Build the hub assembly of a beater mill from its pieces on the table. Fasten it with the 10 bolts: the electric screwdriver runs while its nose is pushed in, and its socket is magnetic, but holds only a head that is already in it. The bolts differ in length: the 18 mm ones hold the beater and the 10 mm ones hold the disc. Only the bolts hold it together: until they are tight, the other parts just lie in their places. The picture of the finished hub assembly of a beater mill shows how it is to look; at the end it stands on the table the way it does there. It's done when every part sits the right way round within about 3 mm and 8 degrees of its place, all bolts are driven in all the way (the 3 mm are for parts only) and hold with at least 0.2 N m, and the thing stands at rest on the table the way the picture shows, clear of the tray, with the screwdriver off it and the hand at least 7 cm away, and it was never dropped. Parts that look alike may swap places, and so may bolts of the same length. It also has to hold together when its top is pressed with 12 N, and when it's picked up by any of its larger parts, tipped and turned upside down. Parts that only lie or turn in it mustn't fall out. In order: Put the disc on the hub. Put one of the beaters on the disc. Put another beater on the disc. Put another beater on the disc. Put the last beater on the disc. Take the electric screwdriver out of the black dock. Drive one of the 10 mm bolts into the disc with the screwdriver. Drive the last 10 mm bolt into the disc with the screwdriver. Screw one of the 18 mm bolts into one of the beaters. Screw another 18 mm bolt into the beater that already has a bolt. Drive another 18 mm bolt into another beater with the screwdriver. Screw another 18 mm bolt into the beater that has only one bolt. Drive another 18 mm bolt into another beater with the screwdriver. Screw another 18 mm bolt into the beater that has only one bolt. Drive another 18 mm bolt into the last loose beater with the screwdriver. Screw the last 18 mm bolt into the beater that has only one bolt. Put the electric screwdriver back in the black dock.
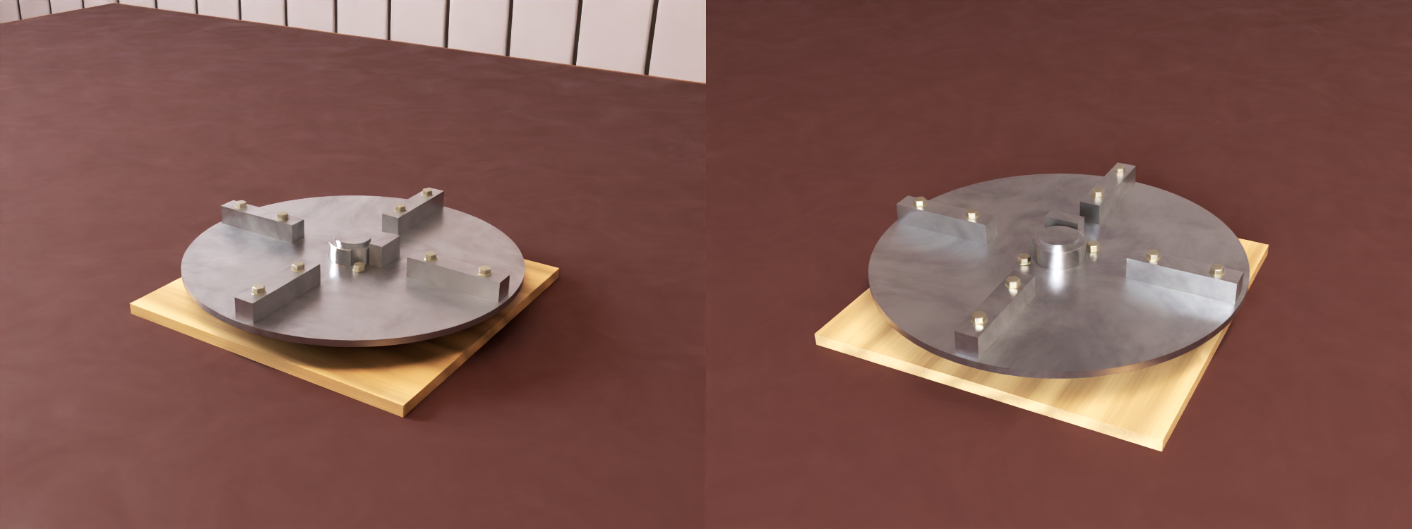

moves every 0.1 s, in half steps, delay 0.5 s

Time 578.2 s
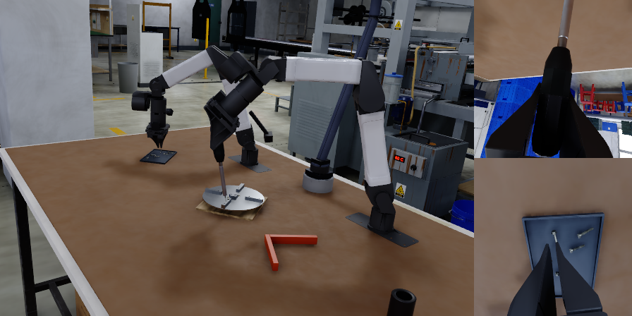C519 R434630654500600502600500498008 L488584529428569507490500400028

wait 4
R507514504
R510520503499504497500 L491460495
R512526502497506496500 L489460494501500519500
R511526501 L489462494
R508524502497504496500 L490464497
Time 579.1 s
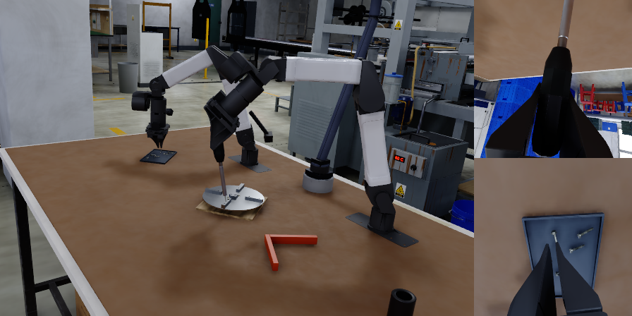C519 R434630654500600502600500498008 L488584529428569507490500400028

R506522501 L490466497
R506522501 L490468497500500516500
R506522501 L489466499
R506520501 L489464499
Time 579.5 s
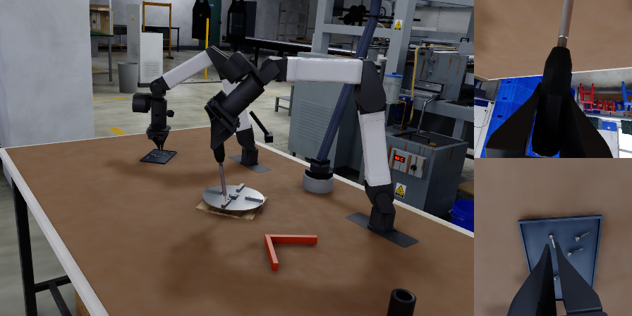C519 R435633654501600501600499497008 L488584529427568507491500400028

L488464498
L489464499
L490464497
L491466495
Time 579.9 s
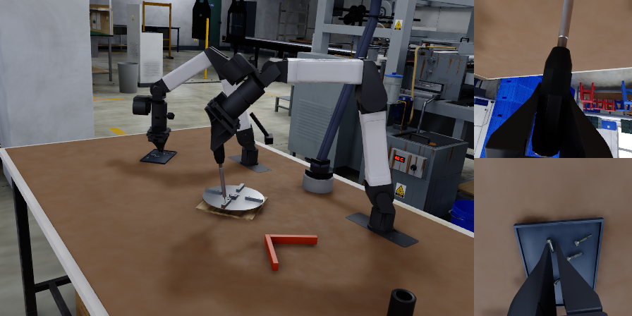C519 R436635654501600501600499496008 L488585529427568507491500400028

hold
hold
hold
hold
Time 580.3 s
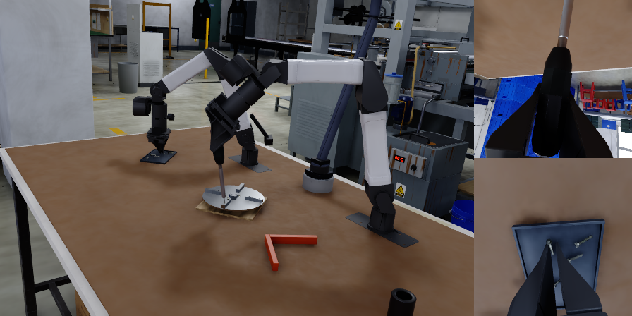C519 R436635654501600501600499496008 L488585529426567507491500400028

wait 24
R506514501498502499492 L493466501
L503468504500502518500
R502514501498502499500 L513470505499502522500
L520470504499500527500
L523468503500500530500
L522470501501500528500
